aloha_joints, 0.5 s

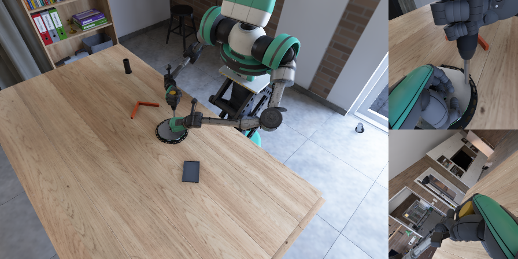R joints 4 34 -16 114 124 -35 1, 438 -45 961, -14 99 10, 99 13 10, 0, tips 35 64 103, 20 38 68, 6 36 67, -9 33 63, -22 32 60. L joints 60 29 -75 88 83 -43 7, 463 -67 777, -35 -34 -87, -68 73 -1, 3, tips 17 -34 106, 18 -60 108, 6 -43 74, -10 -40 66, -21 -39 60. Torso joints 230. Base. Camera 1036 638 1774, -46 -47 -75, -72 69 1
[1.048, 0.513, -1.303, 1.535, 1.449, -0.751, 0.115, 0.03, 0.017, -0.034, 0.106, 0.018, -0.060, 0.108, 0.006, -0.043, 0.074, -0.010, -0.040, 0.066, -0.021, -0.039, 0.060, 0.073, 0.595, -0.275, 1.986, 2.166, -0.609, 0.025, 0.00, 0.035, 0.064, 0.103, 0.020, 0.038, 0.068, 0.006, 0.036, 0.067, -0.009, 0.033, 0.063, -0.022, 0.032, 0.060, 0.230, 0.000, 0.000, 0.000]

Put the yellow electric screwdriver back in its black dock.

[1.046, 0.506, -1.305, 1.522, 1.459, -0.760, 0.110, 0.04, 0.017, -0.032, 0.106, 0.018, -0.061, 0.108, 0.006, -0.044, 0.076, -0.010, -0.040, 0.067, -0.021, -0.039, 0.059, 0.091, 0.627, -0.279, 2.021, 2.151, -0.579, 0.079, 0.00, 0.034, 0.065, 0.102, 0.021, 0.045, 0.057, 0.005, 0.044, 0.060, -0.010, 0.043, 0.053, -0.021, 0.042, 0.050, 0.229, 0.000, 0.000, 0.000]
